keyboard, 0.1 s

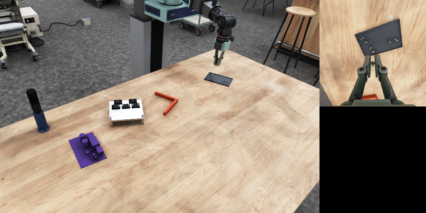R 351 615 1225, -3 100 -2, 72 1 -70, 8. Base. Camera 723, 3 61 79, 100 -4 0

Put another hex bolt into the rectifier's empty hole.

> a19 s13 i1 e4 l2 x8
